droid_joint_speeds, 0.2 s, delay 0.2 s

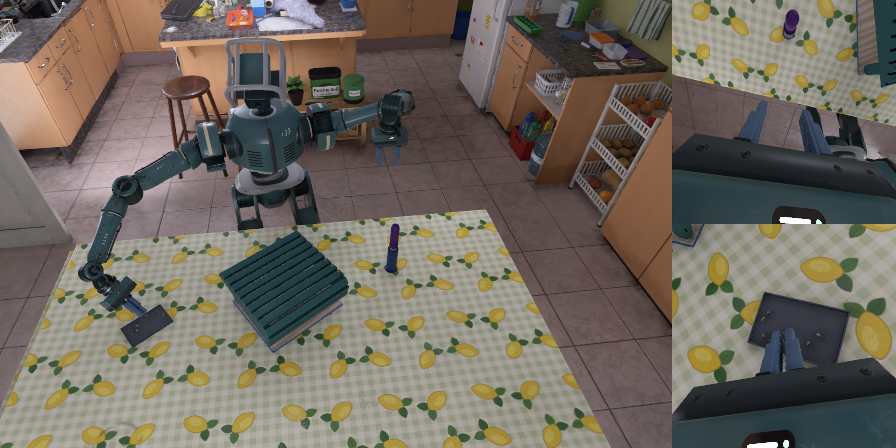R joints 68 72 -94 47 -37 67 -96, 471 -557 47, 36 49 -79, 80 -60 -1, 6. L joints 136 63 -103 97 -66 115 26, 388 352 404, 0 0 -100, -18 -98 0, 46. Torso joints 352. Base. Camera 1496 -163 1283, -69 20 -70, 30 95 -2

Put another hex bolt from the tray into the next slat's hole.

[0.40, -0.07, 0.05, 0.55, -0.51, 0.45, 0.31, 1.00, 0.00, 0.00, 0.00, 0.00, 0.00, 0.00, 0.00, 0.58, 0.000, 0.000, 0.000, 0.00]
